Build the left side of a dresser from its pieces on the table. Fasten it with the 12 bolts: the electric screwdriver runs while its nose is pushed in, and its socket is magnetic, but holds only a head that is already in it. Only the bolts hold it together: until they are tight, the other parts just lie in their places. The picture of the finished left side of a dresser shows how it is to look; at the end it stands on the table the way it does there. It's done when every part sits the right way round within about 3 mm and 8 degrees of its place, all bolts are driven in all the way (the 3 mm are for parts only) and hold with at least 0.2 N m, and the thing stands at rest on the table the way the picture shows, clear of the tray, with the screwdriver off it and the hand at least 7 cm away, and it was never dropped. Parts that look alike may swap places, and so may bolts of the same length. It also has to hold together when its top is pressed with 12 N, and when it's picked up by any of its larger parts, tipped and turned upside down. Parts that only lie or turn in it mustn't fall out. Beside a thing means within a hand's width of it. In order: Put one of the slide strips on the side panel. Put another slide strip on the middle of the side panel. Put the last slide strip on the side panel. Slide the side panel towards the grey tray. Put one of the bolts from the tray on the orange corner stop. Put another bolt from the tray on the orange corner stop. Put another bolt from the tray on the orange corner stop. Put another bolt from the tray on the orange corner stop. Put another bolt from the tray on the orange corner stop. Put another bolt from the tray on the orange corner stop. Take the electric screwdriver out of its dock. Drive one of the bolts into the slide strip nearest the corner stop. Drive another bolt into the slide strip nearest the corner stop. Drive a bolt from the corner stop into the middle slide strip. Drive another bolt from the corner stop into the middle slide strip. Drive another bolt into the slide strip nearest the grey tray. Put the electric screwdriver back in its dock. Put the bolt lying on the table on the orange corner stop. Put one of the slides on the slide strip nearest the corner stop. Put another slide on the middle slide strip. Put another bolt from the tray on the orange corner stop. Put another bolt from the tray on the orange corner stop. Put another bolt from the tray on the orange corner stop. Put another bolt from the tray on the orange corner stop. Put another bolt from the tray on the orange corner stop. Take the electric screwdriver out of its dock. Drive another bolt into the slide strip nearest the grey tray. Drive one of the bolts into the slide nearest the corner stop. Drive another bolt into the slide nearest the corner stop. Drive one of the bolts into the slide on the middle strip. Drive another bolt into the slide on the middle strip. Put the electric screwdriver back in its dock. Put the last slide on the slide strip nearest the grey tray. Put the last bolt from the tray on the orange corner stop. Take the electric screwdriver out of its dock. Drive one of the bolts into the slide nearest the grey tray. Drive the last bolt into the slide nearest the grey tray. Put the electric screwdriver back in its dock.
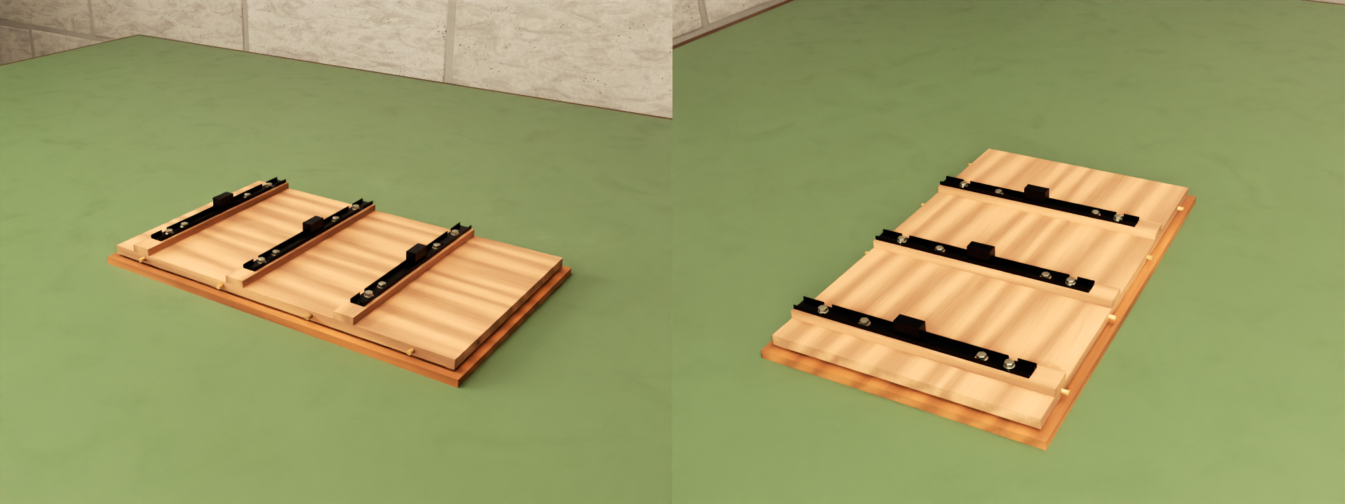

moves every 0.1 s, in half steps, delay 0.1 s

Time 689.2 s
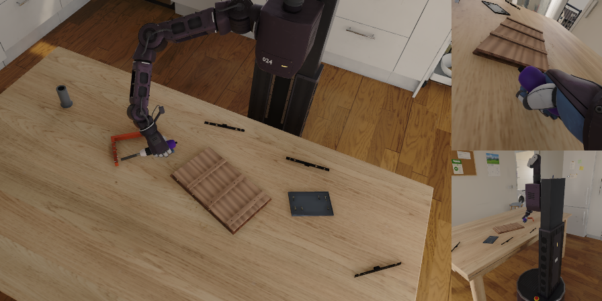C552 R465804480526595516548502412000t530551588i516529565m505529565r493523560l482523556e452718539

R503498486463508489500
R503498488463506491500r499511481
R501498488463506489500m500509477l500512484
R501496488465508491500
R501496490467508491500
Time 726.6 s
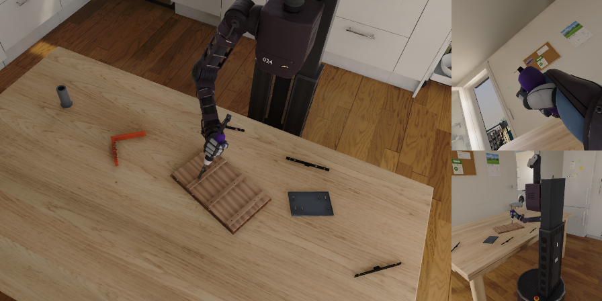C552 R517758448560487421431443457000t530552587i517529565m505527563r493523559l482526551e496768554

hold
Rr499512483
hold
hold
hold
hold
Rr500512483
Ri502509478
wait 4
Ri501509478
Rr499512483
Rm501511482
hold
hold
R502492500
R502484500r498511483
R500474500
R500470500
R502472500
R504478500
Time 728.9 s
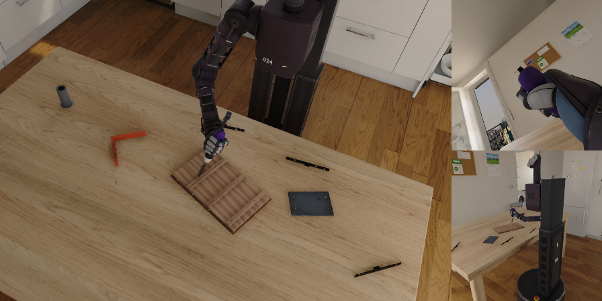C552 R516754448560487421431443457000t530552587i517529565m505527563r492523559l482526551e496768555

R504486500m500511483
Ri500509478
hold
Rr499512483
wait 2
R502498500i501509478
R502490500e502492500
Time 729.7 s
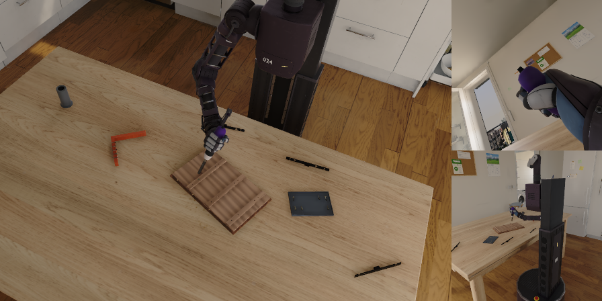C552 R517751448560487421431443457000t530552587i516529565m505527563r493523559l482526551e496768556

R502474500e502476500
R502456500m500511482e502458500
R502450500r500512483e500448500
R502452500e500450500
R502466498e500464500
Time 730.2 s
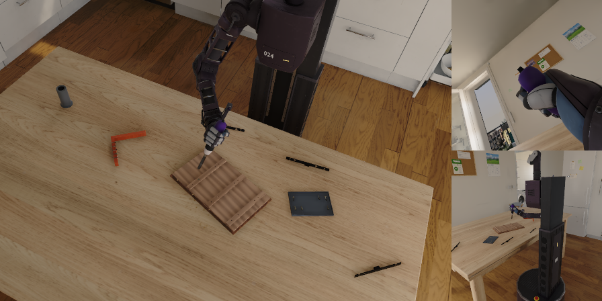C552 R517743448560487421431443457000t530552587i516529565m505527563r493523559l482526551e497762556

Rt499511492
hold
hold
R502498500r499512483
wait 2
Rt498510494
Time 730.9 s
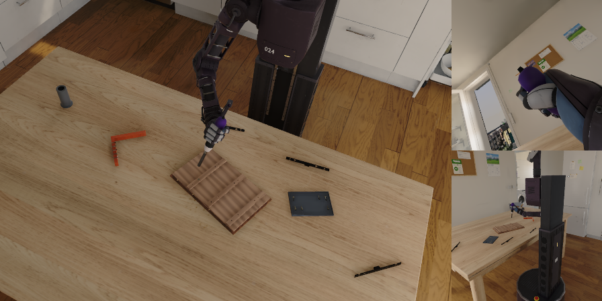C552 R516740448560487421431443457000t530552587i516529565m505527563r493523559l482526551e497757556

hold
Rr498512483
Ri502509478
hold
R498502502502500504500
R490512505505496512500
R479528512508492525500i501509478
R467544518511488537500
R456556523515486545500
R446566526518484552500
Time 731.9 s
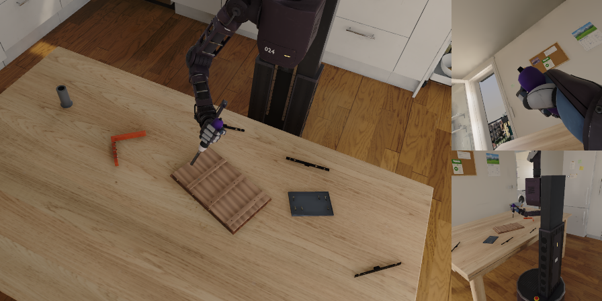C552 R513745450564499423441436451000t530552587i517529565m505527563r493523559l482526551e488752557

R440572530518484554500m499511483
R437572533518484552500
R437572535518486550500r499512484
R437572535516486547500m500511483l500510489
R435572537517486545500
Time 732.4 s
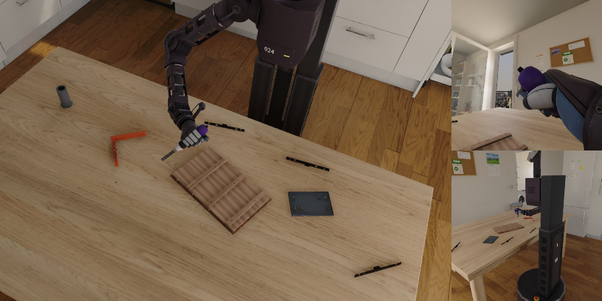C552 R500762457567533433473427437000t530552587i517529565m504527563r492523559l482526551e469737558

R433570539515486543500
R431568541515486541500i500509478
R431568541515488539500r500512483
R433564539513488539500t497510494
R435560537513490535500
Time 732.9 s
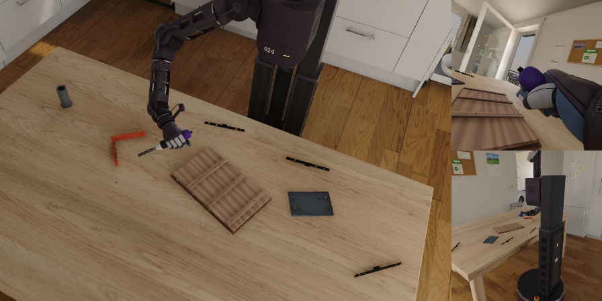C552 R482782468555565447509433427000t530552587i516529565m504527563r493523559l482526551e463730556

R441552532512490531500m501511483
R448546526510492527500
R458542519506494521500i501509478
R469540510505498512500t498510494
R482534503r499511483
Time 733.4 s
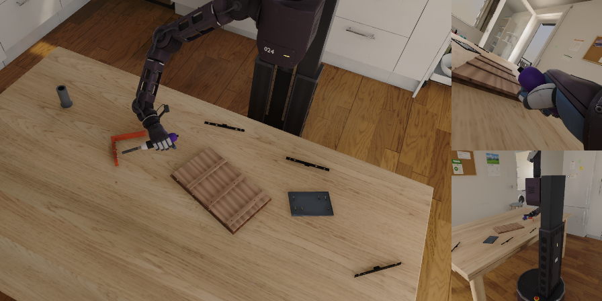C552 R467796476542580457529443423000t529552587i516529565m505527563r493523559l482526551e462729552

R490530499502500504500
R494520498
Rt499510493
R500500500
Rr498511483
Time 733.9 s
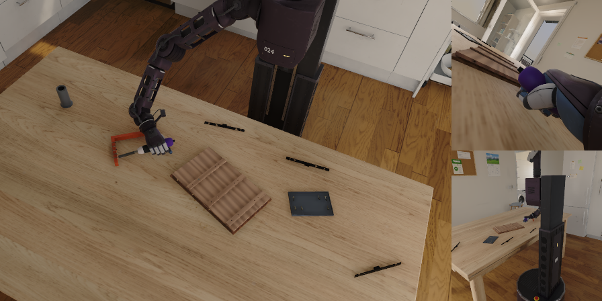C552 R464803476540581458531445423000t530552587i516529565m505527563r493523559l482526551e465734546

hold
R502498500500500502500
hold
Rm500511483
hold
Rt498510494
Rr499512483
hold
hold
hold
Rr500512483
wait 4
R500496500i502509478
R498496500r499511483
R494496500
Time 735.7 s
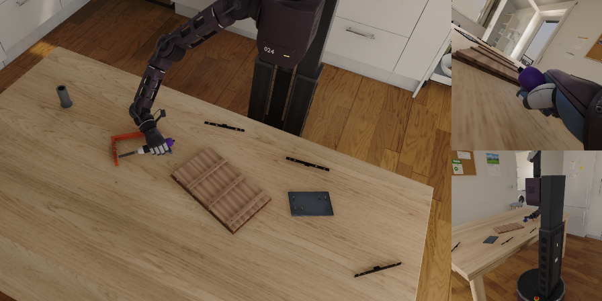C552 R464803476540582458531445423000t530552587i517529564m505526563r493523559l482526551e465734546

R496498500
R498498500i501509478
hold
Rr498511483
R500498500
R500500500
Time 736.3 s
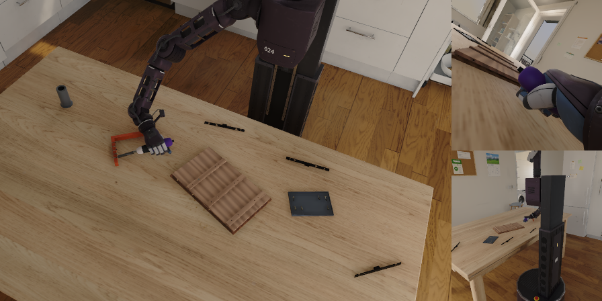C552 R463803476540582458531445423000t530552587i517529564m505526563r493523559l482526551e465734546

Rl501510489
R500500500
R500498500i500509478
hold
R500496500
R500494500r499511483
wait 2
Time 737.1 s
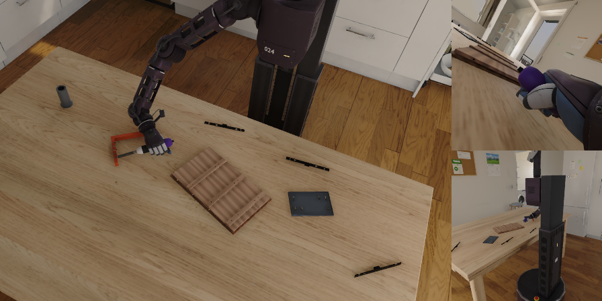C552 R463803476539582458531445423000t530552587i516529564m505526563r492523559l482526551e465734546

hold
Ri501509478
Rr500512483
hold
hold
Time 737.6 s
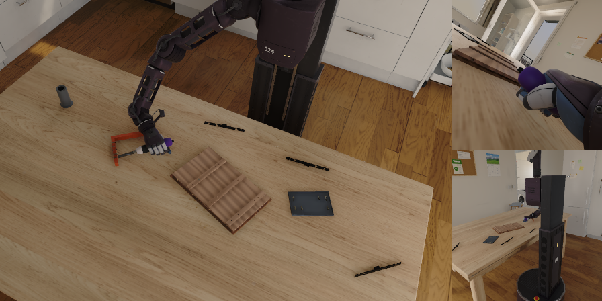C552 R463803476540582458531445423000t530552587i516529564m505526562r493523559l482526551e465734546

Re506508500
hold
hold
Rr499511483
hold
hold
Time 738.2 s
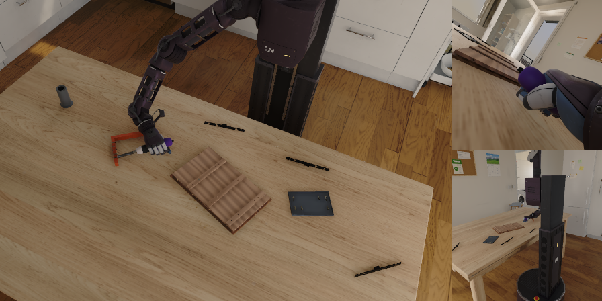C552 R463803476540582458531445423000t530552587i516529564m505526562r493523559l482526551e466735546

Rr498511483
hold
Rl500510490
hold
hold
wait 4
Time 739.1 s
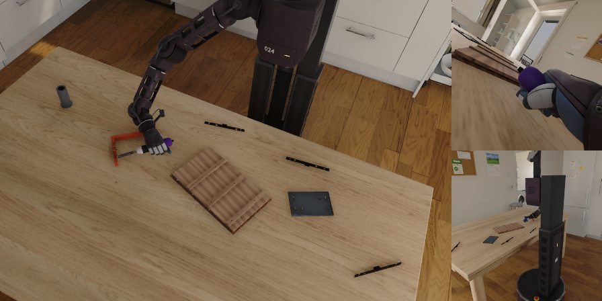C552 R463803476540582458531445423000t530552587i516529564m505526563r492523559l482526551e466735546

R500496498494500500500r499511483
R502496496486502497500
R502496494482502497500
R502496494482502497500
R502494494482502495500
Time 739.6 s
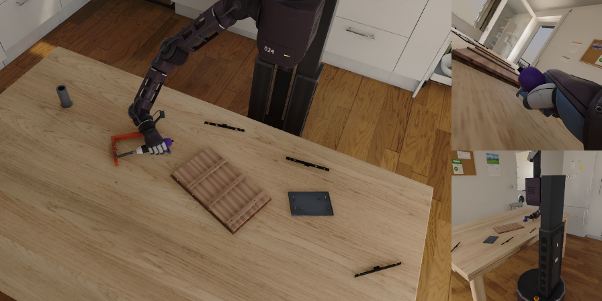C552 R463802475541578452529439426000t530552587i516529564m505526562r493523559l482526551e468737544

R502494496484502495500m499512483
R502498498496502500500r500512483
R500500502512498505500
R500502506521496508500
R497502508521496508500
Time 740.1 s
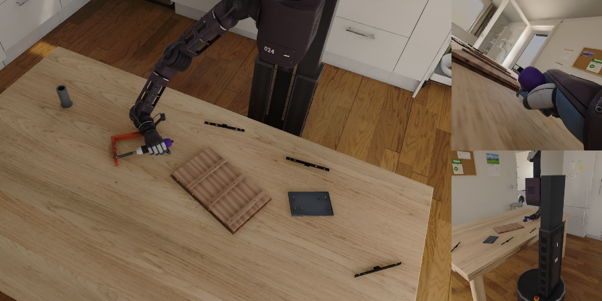C552 R463802474542573446527434430000t530552587i516529564m504526562r493523559l482526551e470739542

R497502508521496508500m500512483
R498500506521498508500
R498500506521498510500m501512483
R498500506523496510500r499511483
R498500506521496508500
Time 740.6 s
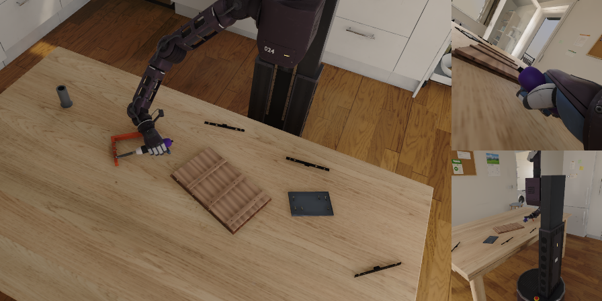C552 R462803476539584462532449420000t530552587i516529564m504526562r493523559l482526551e466734546

R498500506521496508500
hold
hold
Rr498511483
hold
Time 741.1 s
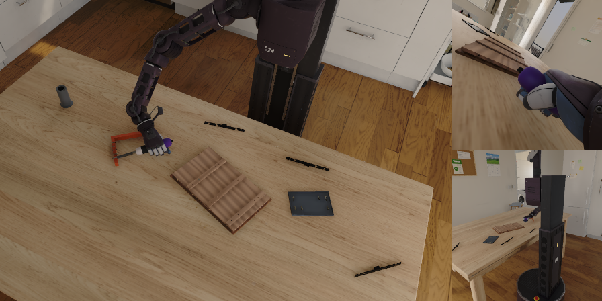C552 R462804478536590474536461415000t530552587i516529564m505526562r493523559l482526551e463730546

hold
hold
hold
hold
hold
hold
hold
Rr499511483
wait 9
R500496500
R502494502r500511483
R504494502
R506494500m500512484
R508496501
R510496503
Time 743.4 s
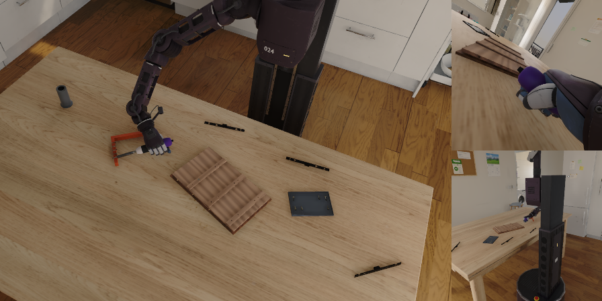C552 R462804478536590474536461415000t530552587i516529564m505526562r493523559l482526551e462730547

R512496503
R512494503r499511483
hold
R504496500l500509489
R502498500
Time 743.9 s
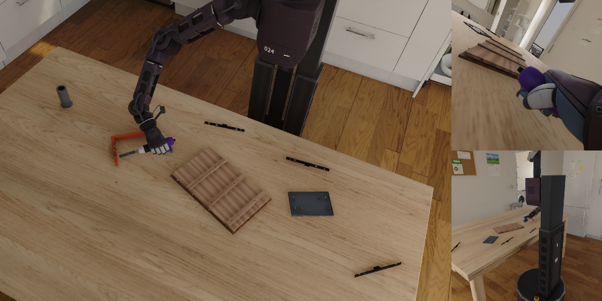C552 R464803478536590474536461415000t530552587i516529564m505526562r493523559l482526551e462729549

hold
hold
Rr498511483
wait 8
Rr499512483
hold
hold
hold
hold
hold
Rr499512483
hold
R502494500
R502482500
R502466498500502498500
R503446488497508490500
R502434474492518477500
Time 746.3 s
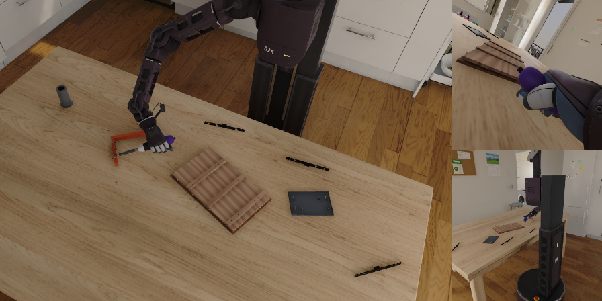C552 R464799478537589474535461415000t530552587i516529564m505526562r493523559l482526551e461727550

R497422458485530461500
R490418447482538448500
R478418444478542442500
R468418445478542442500
R453420454478542442500
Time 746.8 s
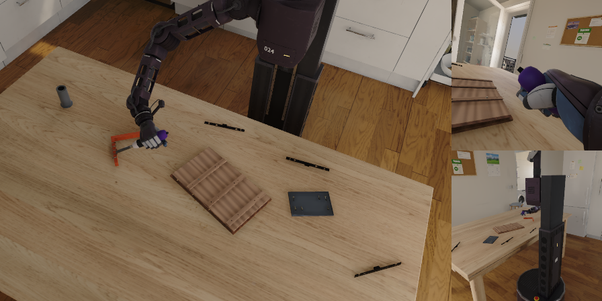C552 R462780466556566450493444418000t530552587i516529564m505526562r493523559l482526551e460726553

R445420460478544442500
R434426469480544442500
R428430474480542444500
R419438480480542444500
R417446486480542446500e516524499
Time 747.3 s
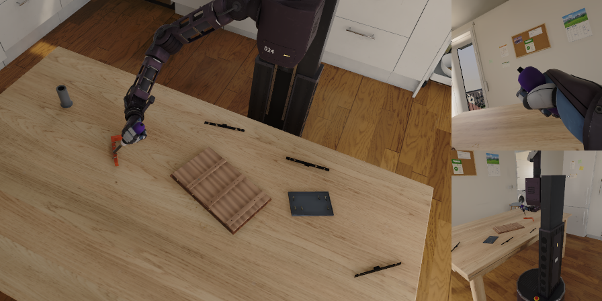C552 R446761457556526422440448439000t530553587i516529564m505526562r493523559l482526551e463730553

R418458492482540448500
R420466496484536453500
R428474499487532459500l501510490
R438484503489528465500
R454500505492522473500
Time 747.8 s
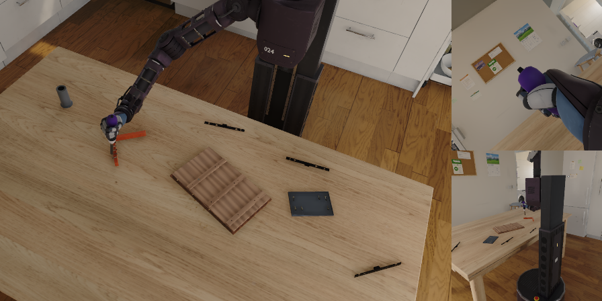C552 R426751455535495406409473468000t530553587i516529564m505526562r493523559l482526551e466734552

R467512506495516482500
R484518503497510490500
R496518502
hold
R504502500502500500500
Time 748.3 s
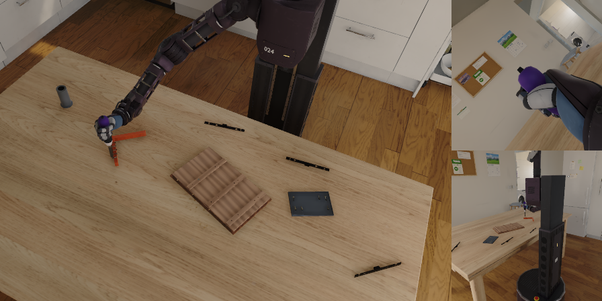C552 R419754456524487404404483478000t530553587i516529564m505526562r493523559l482526551e468737548

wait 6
R502498500502500500500
hold
hold
Rr500512484
hold
hold
Rr499512484
hold
R504500500
R506504500
